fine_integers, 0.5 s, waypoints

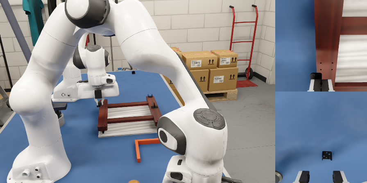R 520 -679 78, 0 3 -100, 89 -46 -2, 36. L 241 -10 106, 1 0 -100, 100 -1 1, 1. Camera 319 -1138 618, 9 92 -38, 99 -11 -3
51996,-67890,7773,-26620,-16109,-208,3614,24134,-983,10624,22256,22073,8,92

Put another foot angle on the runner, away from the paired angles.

52140,-70007,6149,-27032,-16036,16,3614,24135,-995,10621,22265,22071,4,0
